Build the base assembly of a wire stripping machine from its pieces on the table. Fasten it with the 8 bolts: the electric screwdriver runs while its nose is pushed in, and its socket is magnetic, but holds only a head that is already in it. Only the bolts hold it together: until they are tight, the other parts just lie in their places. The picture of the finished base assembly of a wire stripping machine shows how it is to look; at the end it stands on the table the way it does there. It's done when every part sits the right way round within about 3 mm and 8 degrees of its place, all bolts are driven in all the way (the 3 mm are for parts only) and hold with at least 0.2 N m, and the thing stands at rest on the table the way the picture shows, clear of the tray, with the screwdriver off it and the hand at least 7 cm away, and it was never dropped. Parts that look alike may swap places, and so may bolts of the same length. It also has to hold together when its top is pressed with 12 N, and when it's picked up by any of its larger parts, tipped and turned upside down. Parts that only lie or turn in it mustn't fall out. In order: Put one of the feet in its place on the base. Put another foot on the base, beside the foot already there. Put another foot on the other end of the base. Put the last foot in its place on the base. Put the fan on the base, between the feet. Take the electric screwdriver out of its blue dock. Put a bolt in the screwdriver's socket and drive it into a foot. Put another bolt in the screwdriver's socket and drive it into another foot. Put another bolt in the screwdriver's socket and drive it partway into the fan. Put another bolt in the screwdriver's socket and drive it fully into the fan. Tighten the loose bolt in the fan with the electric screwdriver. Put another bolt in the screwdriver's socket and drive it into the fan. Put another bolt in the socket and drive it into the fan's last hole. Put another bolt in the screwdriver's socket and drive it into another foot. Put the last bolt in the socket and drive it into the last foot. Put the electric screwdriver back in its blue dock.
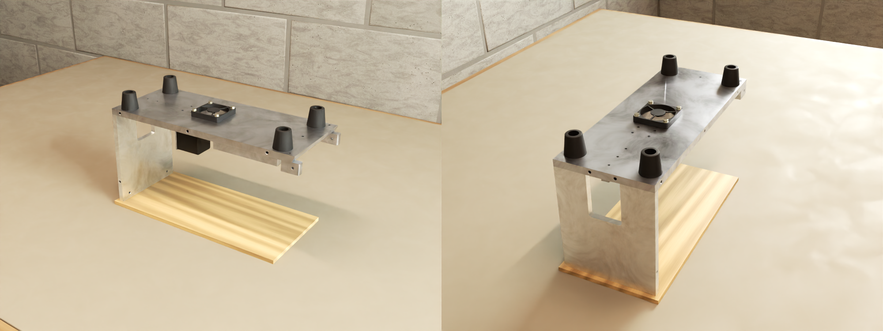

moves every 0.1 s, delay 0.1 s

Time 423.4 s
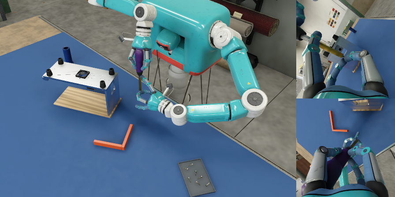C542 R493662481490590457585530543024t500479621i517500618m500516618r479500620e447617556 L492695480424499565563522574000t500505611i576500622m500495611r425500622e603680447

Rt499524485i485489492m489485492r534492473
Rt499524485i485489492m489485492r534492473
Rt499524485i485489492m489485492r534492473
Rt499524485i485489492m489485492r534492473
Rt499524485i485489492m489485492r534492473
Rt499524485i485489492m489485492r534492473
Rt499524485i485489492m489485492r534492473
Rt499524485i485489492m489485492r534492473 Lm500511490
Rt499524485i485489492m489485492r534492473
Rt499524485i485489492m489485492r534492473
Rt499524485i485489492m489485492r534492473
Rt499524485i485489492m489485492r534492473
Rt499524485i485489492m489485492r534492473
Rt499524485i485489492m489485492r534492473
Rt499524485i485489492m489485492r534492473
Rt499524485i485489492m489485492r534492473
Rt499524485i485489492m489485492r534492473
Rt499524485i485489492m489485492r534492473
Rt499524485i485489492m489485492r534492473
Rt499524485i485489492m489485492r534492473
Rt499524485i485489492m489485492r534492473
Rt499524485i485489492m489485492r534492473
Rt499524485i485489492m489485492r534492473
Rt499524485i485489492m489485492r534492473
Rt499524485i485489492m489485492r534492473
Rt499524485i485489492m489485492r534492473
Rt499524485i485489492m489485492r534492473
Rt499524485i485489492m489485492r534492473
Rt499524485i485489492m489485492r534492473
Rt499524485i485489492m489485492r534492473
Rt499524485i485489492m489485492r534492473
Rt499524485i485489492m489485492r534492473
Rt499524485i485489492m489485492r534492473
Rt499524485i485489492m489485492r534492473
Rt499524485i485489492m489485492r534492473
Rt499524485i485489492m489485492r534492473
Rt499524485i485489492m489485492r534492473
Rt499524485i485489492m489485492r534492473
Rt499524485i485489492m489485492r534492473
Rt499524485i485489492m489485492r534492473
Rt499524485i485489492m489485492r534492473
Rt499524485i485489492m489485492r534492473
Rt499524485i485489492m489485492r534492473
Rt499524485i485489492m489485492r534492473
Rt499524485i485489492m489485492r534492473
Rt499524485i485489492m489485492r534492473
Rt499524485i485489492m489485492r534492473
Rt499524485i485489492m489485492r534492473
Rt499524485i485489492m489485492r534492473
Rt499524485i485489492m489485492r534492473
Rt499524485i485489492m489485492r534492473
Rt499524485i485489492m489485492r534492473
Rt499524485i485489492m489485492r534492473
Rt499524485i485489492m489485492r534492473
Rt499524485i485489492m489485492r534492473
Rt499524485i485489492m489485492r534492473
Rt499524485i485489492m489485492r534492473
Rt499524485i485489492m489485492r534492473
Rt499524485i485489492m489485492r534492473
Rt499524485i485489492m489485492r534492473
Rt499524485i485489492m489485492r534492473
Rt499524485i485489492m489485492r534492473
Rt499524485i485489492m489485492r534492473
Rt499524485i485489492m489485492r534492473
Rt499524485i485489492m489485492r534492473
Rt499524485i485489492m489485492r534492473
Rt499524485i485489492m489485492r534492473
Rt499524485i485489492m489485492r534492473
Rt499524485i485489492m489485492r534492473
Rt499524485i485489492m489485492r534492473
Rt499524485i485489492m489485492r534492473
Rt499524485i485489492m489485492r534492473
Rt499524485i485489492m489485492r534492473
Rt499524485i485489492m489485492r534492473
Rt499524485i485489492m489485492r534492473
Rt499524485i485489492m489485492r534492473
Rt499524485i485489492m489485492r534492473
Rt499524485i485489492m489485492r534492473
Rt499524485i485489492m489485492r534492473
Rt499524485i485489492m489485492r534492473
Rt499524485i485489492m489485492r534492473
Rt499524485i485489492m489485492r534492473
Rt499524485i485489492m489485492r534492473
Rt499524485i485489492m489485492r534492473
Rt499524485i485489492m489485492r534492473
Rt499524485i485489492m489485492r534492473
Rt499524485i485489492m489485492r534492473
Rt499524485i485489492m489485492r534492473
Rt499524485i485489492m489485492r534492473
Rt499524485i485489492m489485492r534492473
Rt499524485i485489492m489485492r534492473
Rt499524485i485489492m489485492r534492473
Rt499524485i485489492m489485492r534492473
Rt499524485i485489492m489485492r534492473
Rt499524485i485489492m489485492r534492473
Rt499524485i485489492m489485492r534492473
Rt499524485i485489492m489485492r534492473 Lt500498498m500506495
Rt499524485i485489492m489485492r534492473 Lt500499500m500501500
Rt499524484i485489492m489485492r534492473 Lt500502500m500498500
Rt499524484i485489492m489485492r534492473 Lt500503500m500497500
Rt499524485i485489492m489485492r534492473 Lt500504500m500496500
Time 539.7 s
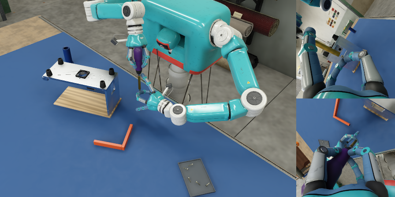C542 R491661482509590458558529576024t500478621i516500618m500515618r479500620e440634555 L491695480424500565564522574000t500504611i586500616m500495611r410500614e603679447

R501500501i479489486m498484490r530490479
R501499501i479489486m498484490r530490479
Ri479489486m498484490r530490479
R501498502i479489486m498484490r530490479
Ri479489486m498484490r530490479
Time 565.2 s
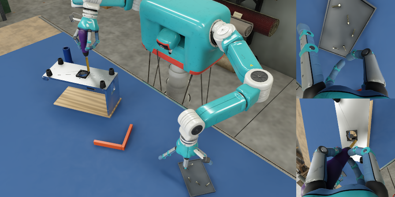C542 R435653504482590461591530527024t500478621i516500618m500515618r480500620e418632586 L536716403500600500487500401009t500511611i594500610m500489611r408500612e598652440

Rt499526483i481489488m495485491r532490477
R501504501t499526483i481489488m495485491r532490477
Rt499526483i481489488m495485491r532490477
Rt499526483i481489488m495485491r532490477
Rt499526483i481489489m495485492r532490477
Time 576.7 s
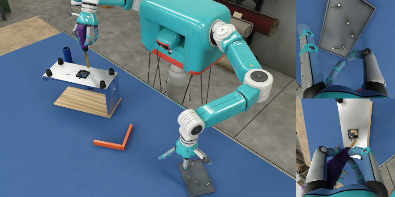C542 R437647503483591462591529528024t500478621i516500618m500515618r480500620e420628584 L536716403500600500487500401009t500511611i594500610m500489611r408500612e598653440

R533492489500493500500i481489488m495485491r532490476 L503510500
R538492487500491500500i481489488m495485491r532490476 L503512500
R541491485500490500500i481489488m495485491r532490476 L503512500
R541491485500490500500i481489488m495485491r532490476 L502511500
R541490486500489500500i481489488m495485491r532490476 L501509500
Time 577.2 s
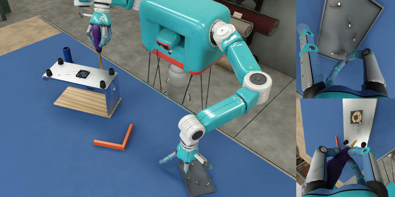C542 R455644495489591460586529541024t500478621i516500618m500515618r480500620e428625572 L537723403500600500487500401009t500511611i594500610m500489611r408500612e598656440

R541490487500489500500i481489488m495485491r532490476 L501506500
R540491487500489500500i481489488m495485491r532490476 L500504501
R540491487499489500500i481489488m495485491r532490476 L500503501
R541491487499489500500i481489488m495485491r532490476 L501501501
R539491487499490500500i481489488m495485491r532490476 L501500501
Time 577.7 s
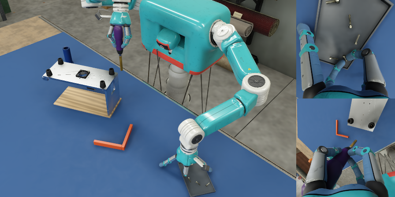C542 R478640487497591458576529559024t500478621i516500618m500515618r480500620e440621560 L537726403500600500487500401009t500511611i594500610m500489611r408500612e597657440

R536491488499492500500i481489488m495485491r532490476
R527492492500495500500i481489488m495485491r532490476
R518494495500497500500i481489488m495485491r532490476 Lm500500501
R509496498i481489488m495485491r532490476
Ri481489488m495485491r532490476 Lt500501501
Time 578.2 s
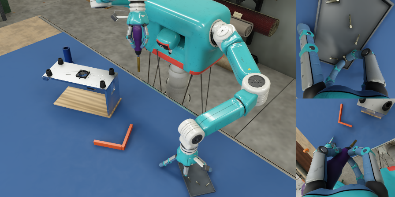C542 R492637482502591458569529567024t500478621i516500618m500515618r480500620e448618554 L537726403500600500487500401009t500511611i594500610m500489611r408500612e597657440

Ri481489488m495485491r532490476
Ri481489488m495485491r532490476
Ri481489488m495485491r532490476 Lm500499501
Ri481489488m495485491r532490476
Ri481489488m495485491r532490476
Ri481489488m495485491r532490476 Lt500498501i502500498m500502501
Ri481489488m495485491r532490476 Lt500495500m500505500
Ri481489488m495485491r532490476
Ri481489488m495485491r532490476 Lt500495500m500505500
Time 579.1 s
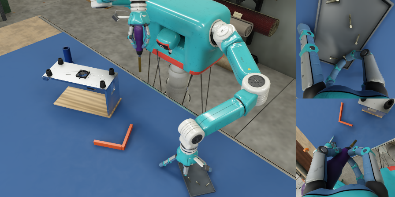C542 R493637482502591458569529567024t500478621i516500618m500515618r480500620e448618554 L537726403500600500487500401000t500507611i594500611m500493611r408500612e597657440

Ri481489488m495485491r532490476 Lt500499500m500501500
Ri481489488m495485491r532490476 Lt500498498i502500498m500503497r497500497
Ri481489488m495485491r532490476 Li499500500m500505496r499500499
Ri481489488m495485491r532490476 Lt500497498i499500501r500500499
Ri481489488m495485491r532490476 Li499500501r501500500
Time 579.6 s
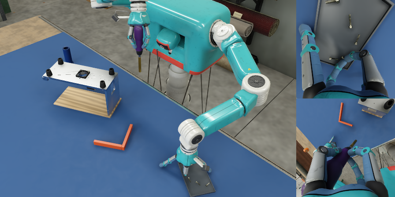C542 R493637482502591458569529566024t500478621i516500618m500515618r480500620e448618554 L537726403500600500487500401000t500506610i591500613m500494610r409500613e597657440

Ri481489488m495485491r533490476 Li499500500
Ri481489488m495485491r533490476 Lt500496498i498500501m500506497r501500500
Ri481489488m495485491r532490476 Lt500496497i497500502m500507496r501500501
Ri481489488m495485491r532490476 Lt500495497i494500504m500508495r501500501
Ri481489488m495485491r532490476 Lt500495496m500508494r502500501
Ri481489488m495485491r532490476 L501499500m500509494r503500502
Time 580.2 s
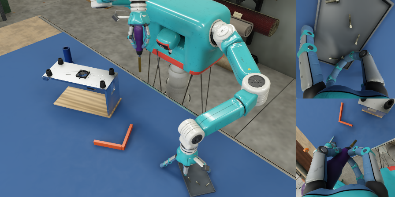C542 R493637482502591458569529566024t500478621i516500618m500515618r480500620e448618554 L537726403500600500487500401000t500505611i589500614m500494610r411500615e597657440

Ri481489488m495485491r532490476 L501495500i494500504r504500503
Ri481489488m495485491r532490476 L500491500r506500504
Ri481489488m495485491r532490476 L500485500i494500503
Ri481489488m495485491r532490476 L500478500i494500503r502500501
Ri481489488m495485491r532490476 L500479501i494500503r502500501
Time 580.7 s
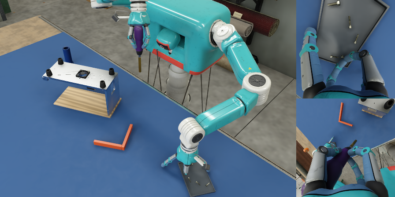C542 R492637482502591458569529566024t500478621i516500618m500515618r480500620e448618554 L537722402500600500487500401000t500505610i583500618m500495611r417500618e598654440

Ri481489488m495485491r532490476 L501485501i495500503r502500501
Ri481489488m495485491r532490476 L501491501i496500502r503500502
Ri481489488m495485491r532490476 Li496500502r503500502
Ri481489488m495485491r532490476 Lr502500501
Ri481489488m495485491r532490476 L501498500r501500500
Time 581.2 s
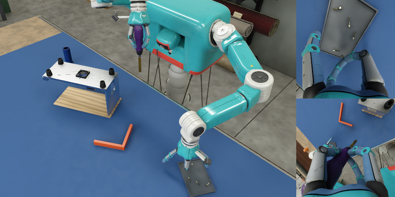C542 R493637482502591458569529567024t500478621i516500618m500515618r480500620e448618554 L537717403500600500487500401000t500505610i576500622m500495611r420500620e598653440

Ri481489488m495485491r532490476
Ri481489488m495485491r533490476 Lr501500500
Ri481489488m495485491r533490476 Lr503500501
Rt499526483i481489488m495485492r532490476
Rt499526483i481489488m495485492r532490476 L500497502r503500501
Rt499526483i481489488m494485492r532490476 L499494503500499501500
Ri481489488m494485491r533490476 L498491505502496502500
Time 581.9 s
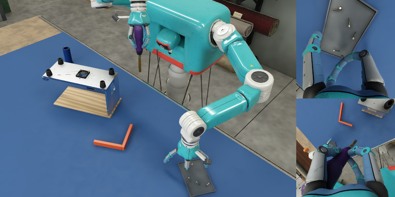C542 R493637482502591458569529567024t500478621i516500618m500515618r480500620e448618554 L537716403500600500487500401000t500505610i575500622m500495611r424500621e599652440

Ri481489488m494485491r533490476 L497488509504492503500
Rt499526483i481489488m494485492r533490476 L495486513506489505500
Rt499526483i481489488m494485492r532490476 L494484516508485506500
Rt499526483i481489488m494485492r532490476 L494484518510482507500
Rt499526483i481489488m494485492r533490476 L493486520512479508500
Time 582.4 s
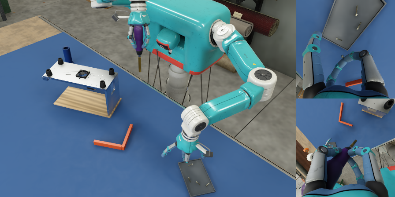C542 R493637482502591458569529567024t500478621i516500618m500515618r480500620e448618554 L534709409490599510508511401000t500505610i575500622m500495611r425500622e602650441

Ri481489488m494485491r533490476 L492488521514478508500
Rt499526483i481489488m494485492r533490476 L491489522515479508500
Rt499526483i481489488m494485492r533490476 L491490522515479507500
Rt499526483i481489488m494485492r533490476 L490490522517479506500
Rt499526483i481489488m494485492r533490476 L490491523518480505500
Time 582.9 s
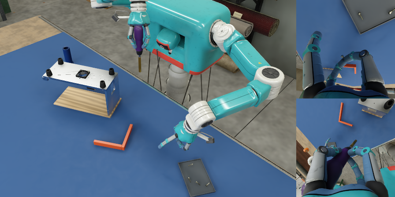C542 R493637482502591458569529567024t500478621i516500618m500515618r480500620e448618554 L528704421469591528543540419000t500505610i575500622m500495611r425500622e609651442

Rt499526483i481489488m494485492r533490476 L491492523518481504500
Rt499526483i481489488m494485492r533490476 L491493524519481503500
Rt499526483i481489488m494485492r533490476 L489494523520482503500
Rt499526483i481489488m494485492r533490476 L489494523521483503500
Rt499526483i481489488m494485492r533490476 L490494523522484502500
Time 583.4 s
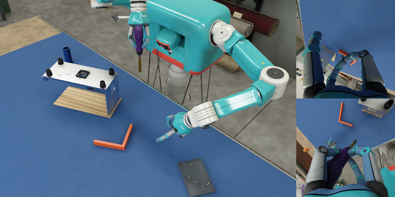C542 R493637482502591458569529567024t500478621i516500618m500515618r480500620e448618554 L522701434451575544563566458000t500505610i575500622m500495611r425500622e613653444

Rt499526483i481489488m494485492r533490476 L490495523522485501500
Rt499526483i481489488m494485492r533490476 L489495523523486500500
Rt499526483i481489488m494485492r533490476 L489495523523487500500
Rt499526483i481489488m494485492r533490476 L489495523524488500500
Rt499526483i481489488m494485492r533490476 L489495524525489499500
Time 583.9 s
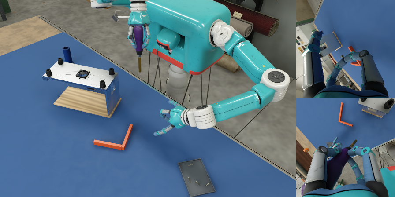C542 R493637482502591458569529567024t500478621i516500618m500515618r480500620e448618554 L516698447436553556568573508000t500505610i575500622m500495611r425500622e616657445

Rt499526483i481489488m494485492r533490476 L488495523525490499500
Rt499526483i481489488m494485492r533490476 L488496523525492498500
Rt499526483i481489488m494485492r533490476 L488497524526493498500
Rt499526483i481489488m494485492r533490476 L487497524526494498500
Rt499526483i481489489m494485492r533490476 L486498523525495498500
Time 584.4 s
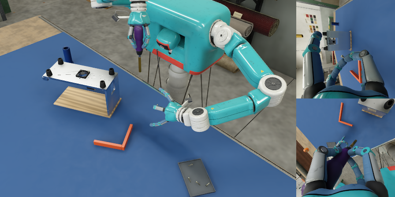C542 R493637482502591458569529567024t500478621i516500618m500515618r480500620e448618554 L508696460428525564566555552000t500505610i575500622m500495611r425500622e614666446

Rt499526483i481489489m494485492r533490476 L485498523524496498500
Rt499526483i481489488m494485492r533490476 L483497523521497498500
Rt499526483i481489488m494485492r533490476 L482497523517498498500
Rt499526483i481489488m494485492r533490476 L481497522512499499500
Rt499526483i481489488m494485492r533490476 L482497520507499500500
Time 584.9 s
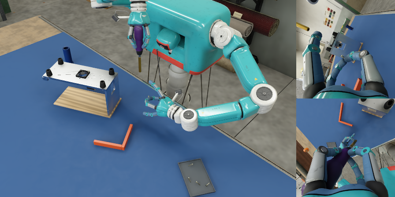C542 R493637482502591458569529566024t500478621i516500618m500515618r480500620e448618554 L499695473425503566564527572000t500505610i575500622m500495611r425500622e608677447

Rt499526483i481489488m494485492r533490476 L484498517503500500500
Rt499526483i481489489m494485492r533490476 L488498513501500500500
Rt499526483i481489489m494485492r533490476 L492498509
Rt499526483i481489488m494485492r533490476 L496498505
Rt499526483i481489488m494485492r533490476 L499498502m500508493
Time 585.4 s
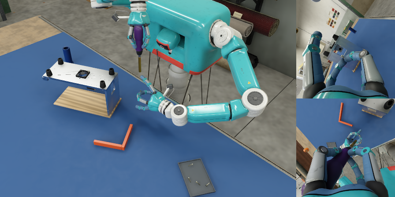C542 R493637482502591458569529566024t500478621i516500618m500515618r480500620e448618554 L492695480424500565563523574000t500505610i575500622m500495611r425500622e603680447

Rt499526483i481489488m494485492r533490476
Rt499526483i481489489m494485492r533490476
Rt499526483i481489489m494485492r533490476
Rt499526483i481489488m494485492r533490476
Rt499526483i481489488m494485492r533490476
Rt499526483i481489488m494485492r533490476
Rt499526483i481489489m494485492r533490476
Rt499526483i481489489m494485492r533490476
Rt499526483i481489488m494485492r533490476
Rt499526483i481489488m494485492r533490476
Rt499526483i481489488m494485492r533490476
Rt499526483i481489489m494485492r533490476
Rt499526483i481489489m494485492r533490476
Rt499526483i481489488m494485492r533490476
Rt499526483i481489488m494485492r533490476
Rt499526483i481489488m494485492r533490476
Rt499526483i481489489m494485492r533490476
Rt499526483i481489489m494485492r533490476
Rt499526483i481489488m494485492r533490476
Rt499526483i481489488m494485492r533490476
Rt499526483i481489488m494485492r533490476
Rt499526483i481489489m494485492r533490476
Rt499526483i481489489m494485492r533490476
Rt499526483i481489488m494485492r533490476
Rt499526483i481489488m494485492r533490476
Rt499526483i481489488m494485492r533490476
Rt499526483i481489489m494485492r533490476
Rt499526483i481489489m494485492r533490476
Rt499526483i481489488m494485492r533490476
Rt499526483i481489488m494485492r533490476
Rt499526483i481489488m494485492r533490476
Rt499526483i481489489m494485492r533490476
R501500501500501500500t499526483i481489489m494485492r533490476
R501504501t499526483i481489488m494485492r533490476
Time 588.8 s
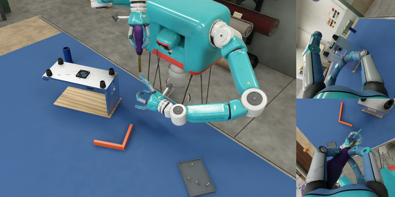C542 R493637482502591458569529566024t500478621i516500618m500515618r480500620e448618554 L492695480424500565563523574000t500505610i575500622m500495611r425500622e603680447

R501511501500502500500t499526483i481489488m494485492r533490476
R500516500500503500500t499526483i481489489m494485492r533490476
R500521501500504501500t499526483i481489489m494485492r533490476
R501524501500505500500t499526483i481489488m494485491r533490476e495517497
R501523501499504500500t499526483i481489488m494485492r533490476
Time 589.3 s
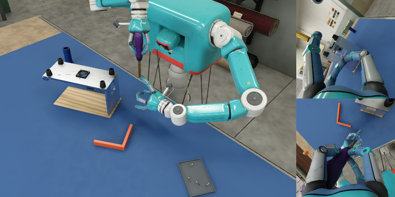C542 R492647482499591458572530562024t500478621i516500618m500515618r480500620e446624553 L492695480424500565563523574000t500505610i575500622m500495611r425500622e603679447

R501519501499503500500t499526483i481489488m494485492r533490476
R501513501500503500500t499526483i481489488m494485492r533490476
R502506500t499526483i481489488m494485491r533490476
R502502501t499526483i481489488m494485491r533490476
Rt499526483i481489488m494485492r533490476
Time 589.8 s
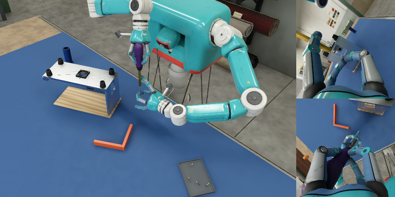C542 R493656481497591458575530559024t500478621i516500618m500515618r480500620e445629553 L492695480424500565563523574000t500505610i575500622m500495611r425500622e603679447

Rt499526483i481489488m494485492r533490476
Rt499526483i481489488m494485492r533490476
Rt499526483i481489488m494485491r533490476
Rt499526483i481489488m494485491r533490476
Rt499526483i481489488m494485492r533490476
Rt499526483i481489488m494485492r533490476
Rt499526483i481489488m494485492r533490476
Rt499526483i481489488m494485492r533490476
Rt499526483i481489488m494485491r533490476
Rt499526483i481489488m494485491r533490476
Rt499526483i481489488m494485492r533490476
Rt499526483i481489488m494485492r533490476
Rt499526483i481489488m494485492r533490476
Rt499526483i481489488m494485492r533490476
Rt499526483i481489488m494485492r533490476
Rt499526483i481489488m494485491r533490476
Rt499526483i481489488m494485491r533490476
Rt499526483i481489488m494485492r533490476
Rt499526483i481489488m494485492r533490476
Rt499526483i481489488m494485492r533490476
Rt499526483i481489488m494485492r533490476
Rt499526483i481489488m494485492r533490476
Rt499526483i481489488m494485492r533490476
Rt499526483i481489488m494485491r533490476
Rt499526483i481489488m494485491r533490476
Rt499526483i481489488m494485492r533490476
Rt499526483i481489488m494485492r533490476
Rt499526483i481489488m494485492r533490476
Rt499526483i481489488m494485492r533490476
Rt499526483i481489488m494485492r533490476
Rt499526483i481489488m494485492r533490476
Rt499526483i481489488m494485491r533490476 Lm500509493
Rt499526483i481489488m494485491r533490476
Rt499526483i481489488m494485492r533490476
Rt499526483i481489488m494485492r533490476
Rt499526483i481489488m494485492r533490476
Rt499526483i481489488m494485492r533490476
Rt499526483i481489488m494485492r533490476
Rt499526483i481489488m494485492r533490476
Rt499526483i481489488m494485492r533490476
Rt499526483i481489488m494485492r533490476
Rt499526483i481489488m494485492r533490476
Rt499526483i481489488m494485491r533490476
Rt499526483i481489488m494485491r533490476
Rt499526483i481489488m494485492r533490476
Rt499526483i481489488m494485492r533490476
Rt499526483i481489488m494485492r533490476
Rt499526483i481489488m494485492r533490476
Rt499526483i481489488m494485492r533490476
Rt499526483i481489488m494485492r533490476
R500499501t499526483i481489488m494485492r533490476
R500501501t499526483i481489488m494485492r533490476
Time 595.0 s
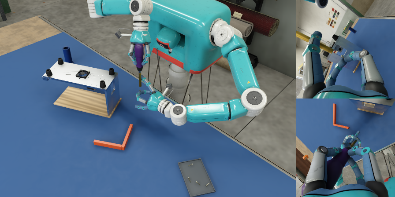C542 R493656482497591458575530559024t500478621i516500618m500515618r480500620e445629553 L492695480424500565563523574000t500505610i575500622m500495611r425500622e603679447

R501504501t499526483i481489488m494485492r533490476
R501506500t499526483i481489488m494485492r533490476
R500506500t499526483i481489488m494485492r533490476
R500504501t499526483i481489488m494485491r533490476
R500502501t499526483i481489488m494485491r533490476
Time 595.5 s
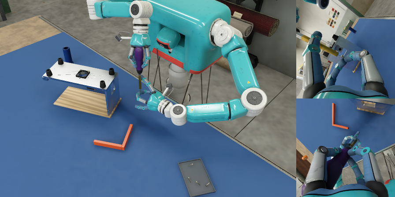C542 R493660481497591458575530559024t500478621i516500618m500515618r480500620e444631553 L492695480424500565563523574000t500505610i575500622m500495611r425500622e603679447

R500500501t499526483i481489488m494485492r533490476
R501500501t499526483i481489488m494485492r533490476
Rt499526483i481489488m494485492r533490476
R502498502t499526483i481489488m494485492r533490476
Rt499526483i481489488m494485491r533490476
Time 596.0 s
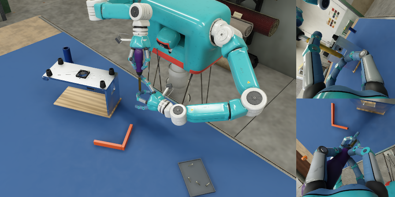C542 R492662481497591458575530559024t500478621i516500618m500515618r480500620e444632553 L492695480424500565563523574000t500505610i575500622m500495611r425500622e603679448

R501498501t499526483i481489488m494485491r533490476
R501498501t499526483i481489488m494485492r533490476
Rt499526483i481489488m494485492r533490476
R502498501t499526483i481489488m494485492r533490476
R501499501t499526483i481489488m494485491r533490476
Rt499526483i481489488m494485491r533490476
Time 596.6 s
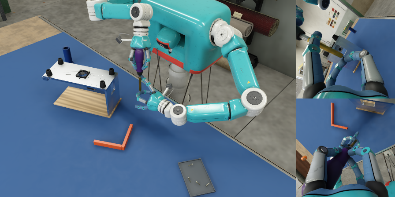C542 R493662482497591458575530559024t500478621i516500618m500515618r480500620e444632553 L492695480424500565563523574000t500505610i575500622m500495611r425500622e603679448

Rt499526483i481489488m494485492r533490476
Rt499526483i481489488m494485492r533490476
Rt499526483i481489488m494485492r533490476 L500497501
Rt499526483i481489488m494485491r533490476
Rt499526483i481489488m494485491r533490476
Rt499526483i481489489m494485492r533490476
Rt499526483i481489489m494485492r533490476
Rt499526483i481489488m494485492r533490476
Rt499526483i481489488m494485492r533490476
Rt499526483i481489488m494485491r533490476
Rt499526483i481489489m494485492r533490476
Rt499526483i481489489m494485492r533490476
Rt499526483i481489489m494485492r533490476
Rt499526483i481489488m494485491r533490476
Rt499526483i481489488m494485491r533490476
Rt499526483i481489489m494485492r533490476
Rt499526483i481489489m494485492r533490476
Rt499526483i481489489m494485492r533490476
Rt499526483i481489488m494485492r533490476
Rt499526483i481489488m494485491r533490476
Rt499526483i481489489m494485492r533490476
Rt499526483i481489489m494485492r533490476
Rt499526483i481489489m494485492r533490476
Rt499526483i481489489m494485492r533490476
Rt499526483i481489489m494485492r533490476
Rt499526483i481489488m494485491r533490476
Rt499526483i481489488m494485491r533490476
Rt499526483i481489489m494485492r533490476
Rt499526483i481489489m494485492r533490476
Rt499526483i481489489m494485492r533490476
Rt499526483i481489489m494485492r533490476
Rt499526483i481489489m494485492r533490476
Rt499526483i481489489m494485492r533490476
Rt499526483i481489489m494485492r533490476
Rt499526483i481489489m494485492r533490476
Rt499526483i481489489m494485492r533490476
Rt499526483i481489489m494485492r533490476
Rt499526483i481489489m494485492r533490476
Rt499526483i481489489m494485492r533490476
Rt499526483i481489489m494485492r533490476
Rt499526483i481489488m494485491r533490476
Rt499526483i481489488m494485491r533490476
Rt499526483i481489489m494485492r533490476
Rt499526483i481489489m494485492r533490476
Rt499526483i481489489m494485492r533490476
Rt499526483i481489489m494485492r533490476
Rt499526483i481489489m494485492r533490476
Rt499526483i481489489m494485492r533490476
Rt499526483i481489489m494485492r533490476
Rt499526483i481489489m494485492r533490476
Rt499526483i481489489m494485492r533490476
Rt499526483i481489489m494485492r533490476
Rt499526483i481489489m494485492r533490476
Rt499526483i481489489m494485492r533490476
Rt499526483i481489488m494485491r533490476
Rt499526483i481489488m494485491r533490476
Rt499526483i481489489m494485492r533490476
Rt499526483i481489489m494485492r533490476
Rt499526483i481489489m494485492r533490476
Rt499526483i481489489m494485492r533490476
Rt499526483i481489489m494485492r533490476
Rt499526483i481489489m494485492r533490476
Rt499526483i481489489m494485492r533490476
Rt499526483i481489489m494485492r533490476
Rt499526483i481489489m494485492r533490476
Rt499526483i481489489m494485492r533490476
Rt499526483i481489489m494485492r533490476
Rt499526483i481489488m494485491r533490476 Lt500497498m500505496
Rt499526483i481489488m494485491r533490476 Lt500499500m500501500
Rt499526483i481489489m494485492r533490476 Lt500501500m500499500
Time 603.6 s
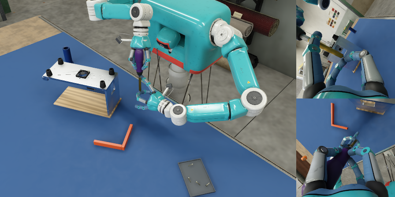C542 R493662482497591458575530559024t500478621i516500618m500515618r480500620e444632553 L492695480424500565563523574000t500506611i575500622m500495611r425500622e603679447

Rt499526483i481489489m494485492r532490476 Lt500503500m500497500
Rt499526483i481489489m494485492r532490476 Lt500504500m500496500
Rt499526483i481489488m494485491r533490476 Lt500506500i504500498m500493500r496500498
Rt499526483i481489488m494485491r533490476 L501499501t500506500i511500494r489500494
Rt499526483i481489488m494485491r532490476 Li512500494r488500494
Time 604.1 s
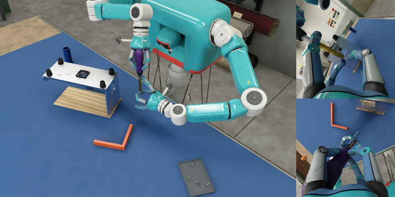C542 R493662482497591458575530559024t500478621i516500618m500515618r480500620e444632553 L492695480424500565563523574010t500512611i579500620m500489610r421500620e603679447

Rt499526483i481489488m494485492r532490476 Lt500501500i511500493r486500491
Rt499526483i481489488m494485492r532490476 Li510500492r489500492
Rt499526483i481489488m494485491r532490476 Li507500494r492500494
Rt499526483i481489488m494485491r532490476 Li508500493r495500496
Rt499526483i481489488m494485491r532490476
